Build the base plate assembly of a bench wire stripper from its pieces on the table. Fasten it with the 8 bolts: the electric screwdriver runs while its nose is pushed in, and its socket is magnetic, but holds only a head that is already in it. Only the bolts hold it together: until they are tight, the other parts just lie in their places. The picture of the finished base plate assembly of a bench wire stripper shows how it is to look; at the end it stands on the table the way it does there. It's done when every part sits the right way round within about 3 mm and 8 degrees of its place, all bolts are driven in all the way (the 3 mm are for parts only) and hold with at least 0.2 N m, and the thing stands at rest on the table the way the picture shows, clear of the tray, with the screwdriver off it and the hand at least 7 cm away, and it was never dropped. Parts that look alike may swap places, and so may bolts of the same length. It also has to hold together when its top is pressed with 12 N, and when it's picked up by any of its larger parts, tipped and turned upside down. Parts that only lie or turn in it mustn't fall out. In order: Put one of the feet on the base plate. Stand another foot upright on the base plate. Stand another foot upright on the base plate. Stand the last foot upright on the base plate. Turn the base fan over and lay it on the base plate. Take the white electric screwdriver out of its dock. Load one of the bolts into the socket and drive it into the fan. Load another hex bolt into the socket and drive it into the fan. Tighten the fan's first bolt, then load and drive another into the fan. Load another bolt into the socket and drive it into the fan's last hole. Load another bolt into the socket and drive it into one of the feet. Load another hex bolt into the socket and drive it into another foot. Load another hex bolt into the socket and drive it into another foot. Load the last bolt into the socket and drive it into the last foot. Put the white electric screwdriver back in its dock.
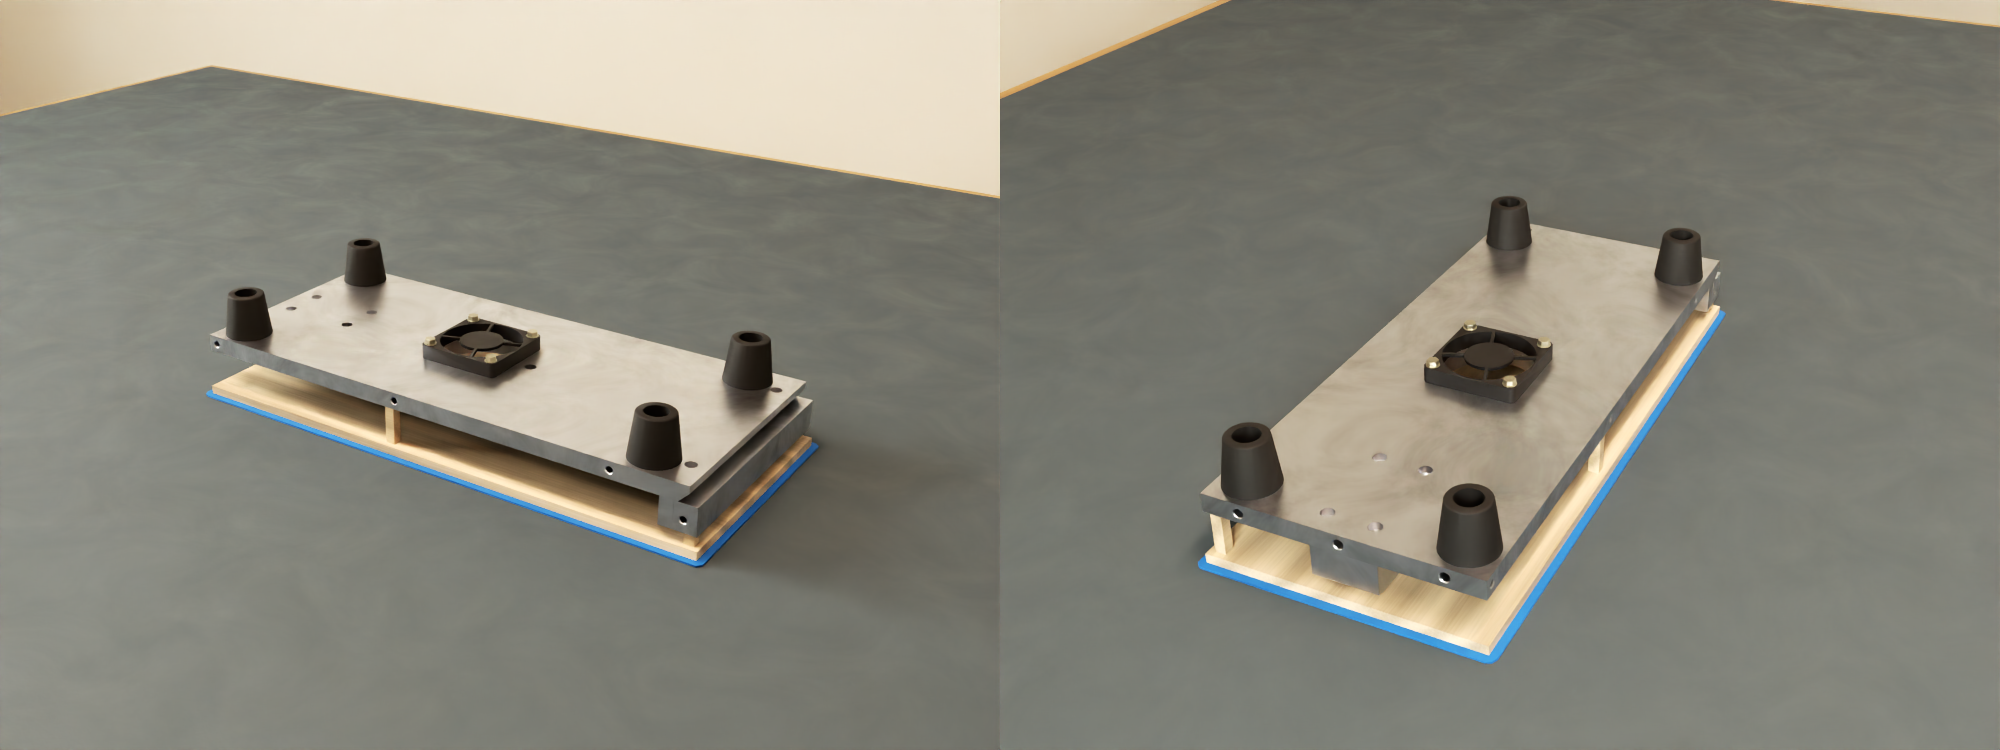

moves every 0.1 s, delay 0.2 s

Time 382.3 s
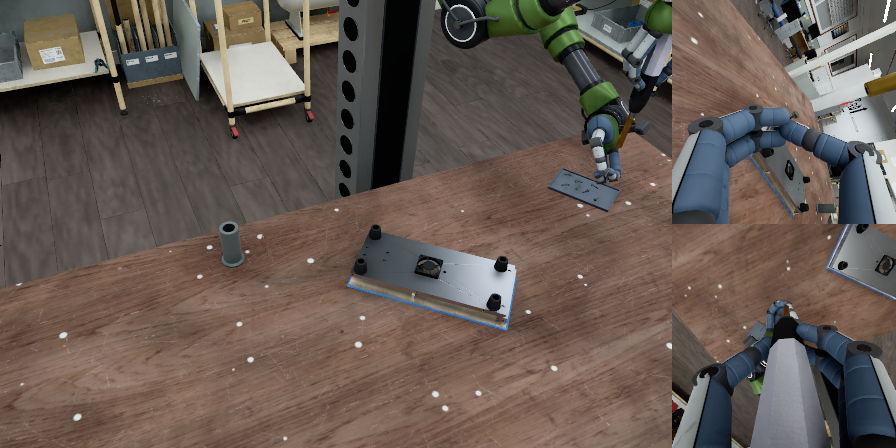C542 R635624481500600500401500487019t500483645i512520646m488519646e566618528 L632677482476521405444417495000t500504629i512496631m488496631e624635603

hold
hold
Ri500476490
hold
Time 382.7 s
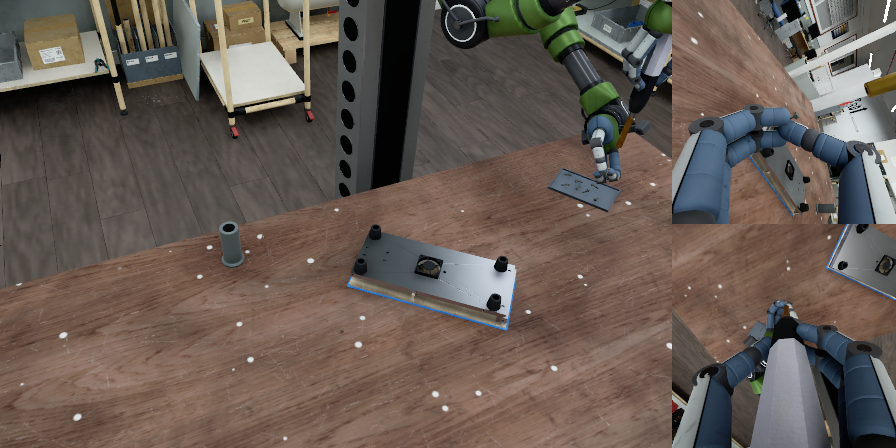C542 R635624481500600500401500487019t500483645i512520646m488519646e566618528 L632677482476521405444417495000t500504629i512496631m488497631e624635603

hold
hold
hold
hold
hold
hold
hold
hold
hold
hold
hold
hold
hold
hold
hold
hold
hold
hold
hold
hold
hold
hold
hold
hold
Rm500476489
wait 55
R500504502500495501500
R502513502500487502500
R503521502501481502500
R504525502501478502500t500528485
R502523502501481502500
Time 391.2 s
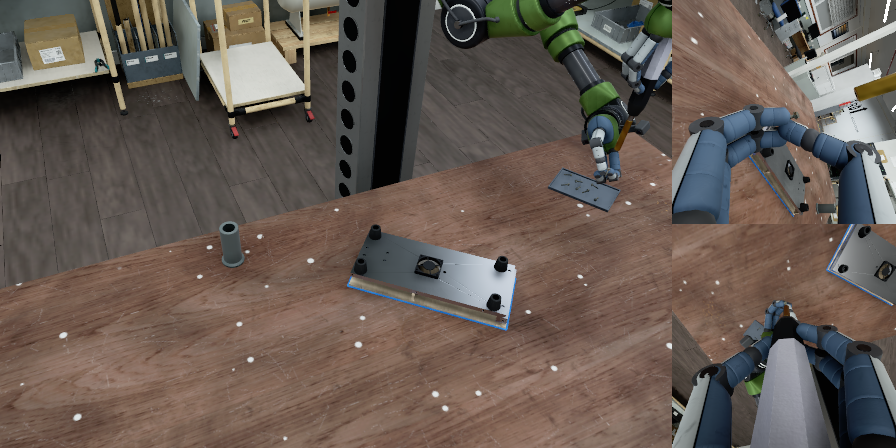C542 R636628481498600501403498476019t500483645i512520646m488519646e566618528 L632677482476521405444417495000t500504629i512496631m488497631e624635603

R501518502501486502500
R500511502
R500505502
R499502501
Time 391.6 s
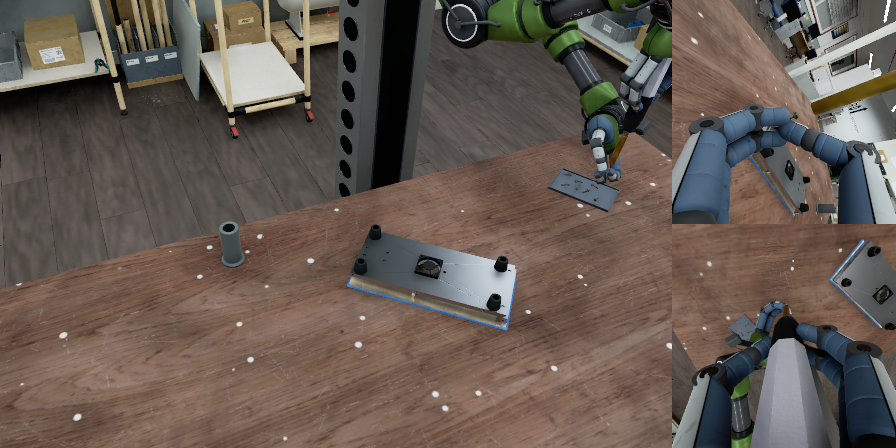C542 R636635482496600501409496460019t500483645i512520646m488519646e566618527 L632677482476521405444417495000t500504629i512496631m488497631e624635603

R499501501
R499501501
hold
hold
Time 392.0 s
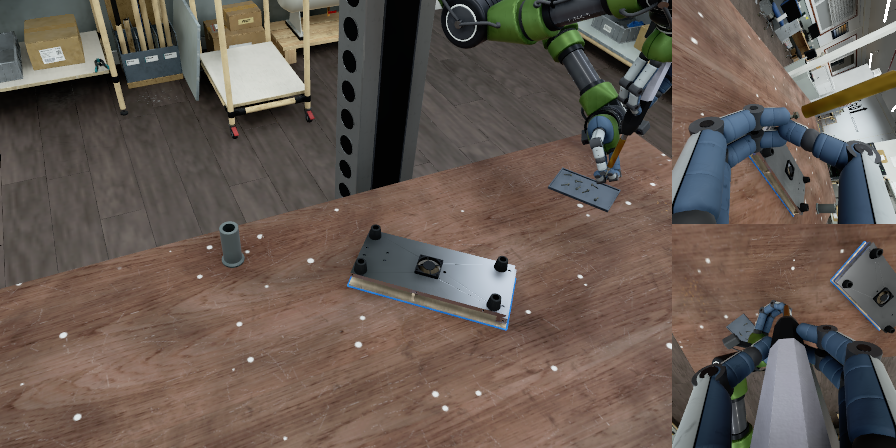C542 R636636482495600501409496459019t500483645i512520646m488519646e566618527 L632677482476521405444417495000t500504629i512496631m488497631e624635603

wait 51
R499500502
hold
R499501502
R500501501
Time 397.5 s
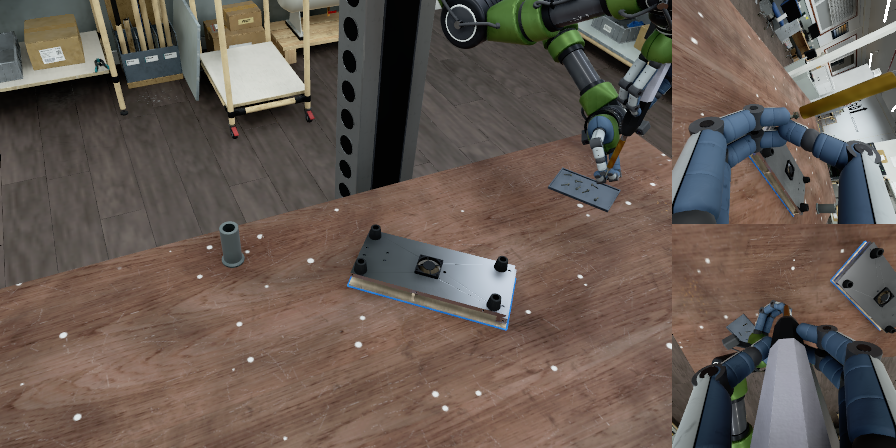C542 R636637482495600501409496459019t500483645i512520646m488519646e566618528 L632677482476521405444417495000t500504629i512496631m488497631e624635603

hold
hold
hold
R499499502
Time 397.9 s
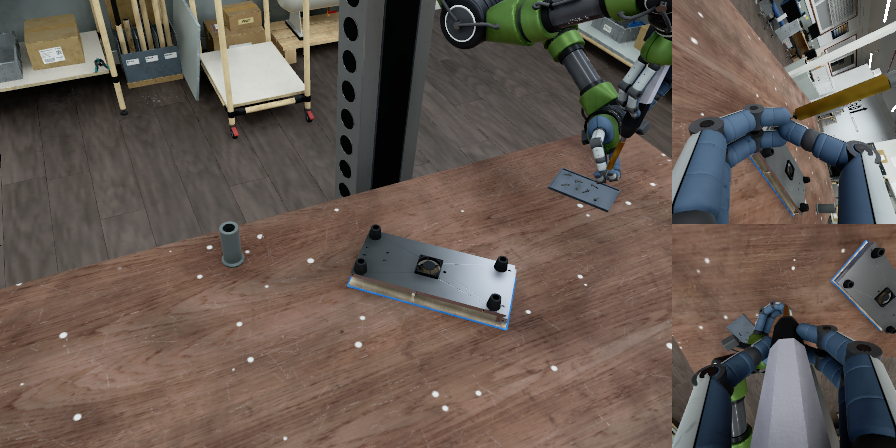C542 R637638482495600501409496459019t500483645i512520646m488519646e566618528 L632677482476521405444417495000t500504629i512496631m488497631e624635603

R499499502500496500500
R499499502500492500500
R499499501500497500500
R499499500500507500500
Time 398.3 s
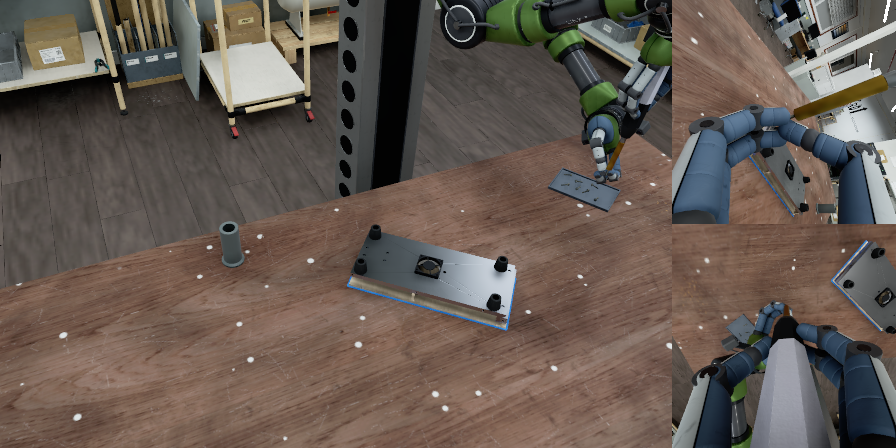C542 R637638482495600501410496457019t500484645i512520646m488519646e566618528 L632677482476521405444417495000t500504629i512496631m488497631e624635603

hold
R499498500500504500500
R499495501500499500500
R499492501
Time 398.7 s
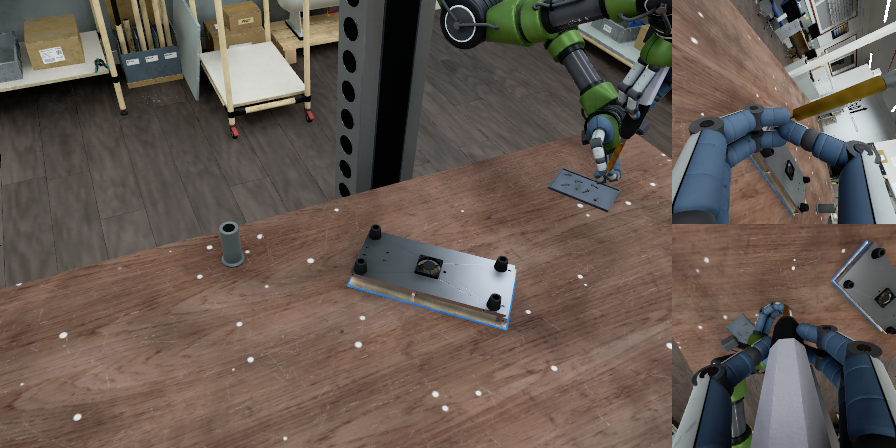C542 R636638482495600502408496460019t500483645i512520646m488519646e566618528 L632677482476521405444417495000t500504629i512496631m488497631e624635603

R499488501
R499485501
R499484501
R500485501 Lt500501501i500499500m500499500
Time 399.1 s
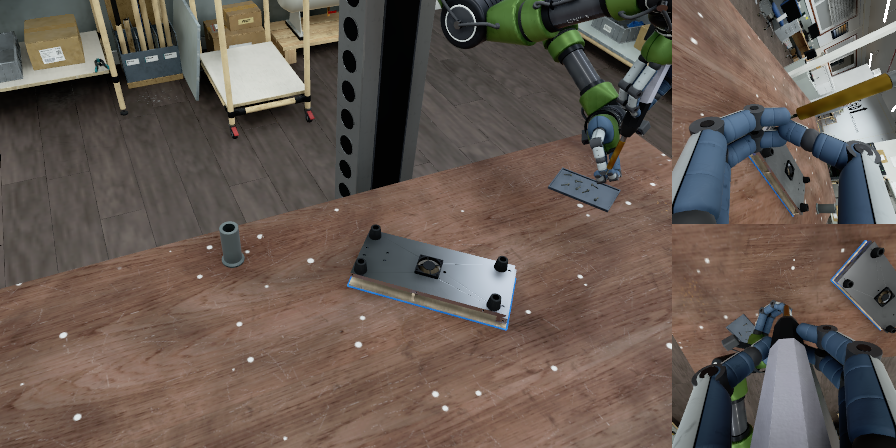C542 R636636482495600502409496459019t500483645i512520646m488519646e566617527 L632677482476521405444417495000t500504629i512497631m488497631e624635603

R500489501 Lt500501500
Lt500501500
R499496501 Lm500501499
hold
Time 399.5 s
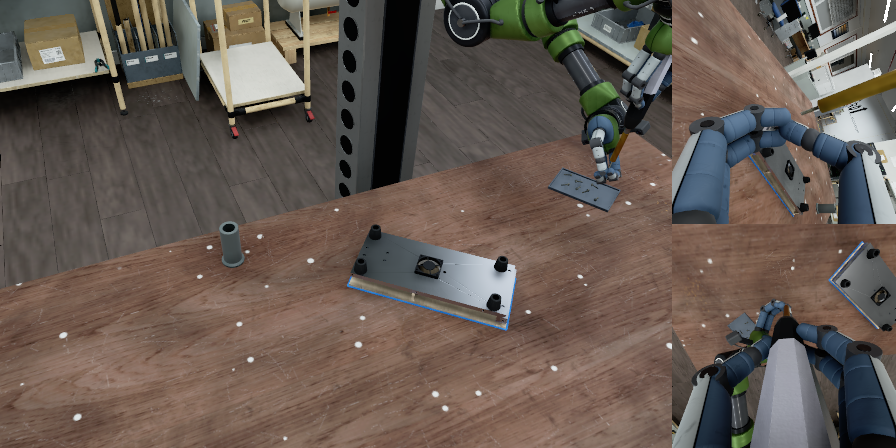C542 R637632482495600502409496459019t500483645i512520646m488519646e567616526 L632677482476521405444417495000t500504629i512496630m488495631e624635603

hold
hold
hold
hold
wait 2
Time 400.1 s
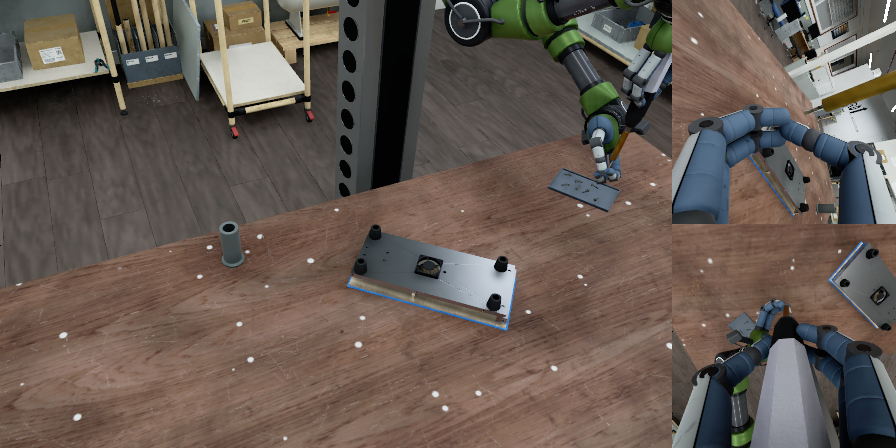C542 R636632482495600502409496459019t500483645i512520646m488519646e567616526 L632677482476521405444417495000t500505629i512496631m488496631e624635603

hold
hold
hold
hold
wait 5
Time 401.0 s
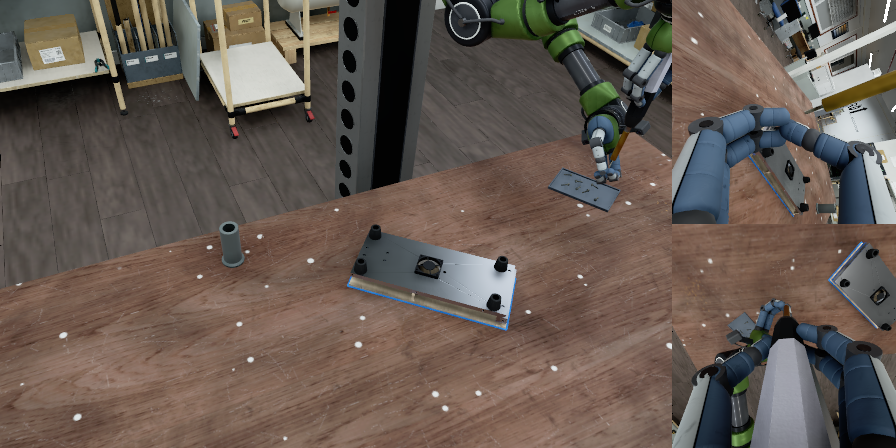C542 R636632482495600502409496459019t500483645i512520646m488519646e567616526 L632677482476521405444417495000t500505629i512496631m488496631e624635603

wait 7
Ri500475489
hold
hold
hold
hold
